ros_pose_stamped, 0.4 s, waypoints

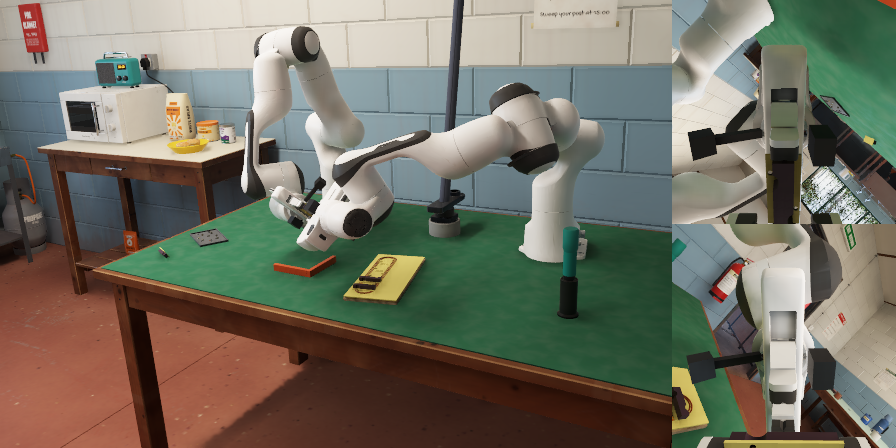R 465 -185 185, 55 82 17, 54 -50 67, 58. L 486 -153 191, -55 -82 -16, 64 -28 -72, 30. Camera 1935 900 729, -79 -54 -30, -54 84 -7
right_pose: {position: {x: 0.4654, y: -0.1850, z: 0.1850}, orientation: {x: -0.419, y: -0.492, z: -0.758, w: 0.086}}
right_gripper: {position: 0.0585}
left_pose: {position: {x: 0.4863, y: -0.1527, z: 0.1912}, orientation: {x: 0.474, y: 0.598, z: -0.644, w: 0.053}}
left_gripper: {position: 0.0299}

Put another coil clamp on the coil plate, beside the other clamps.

right_gripper: {position: 0.0485}
left_pose: {position: {x: 0.4756, y: -0.1689, z: 0.1889}, orientation: {x: 0.477, y: 0.599, z: -0.641, w: 0.049}}
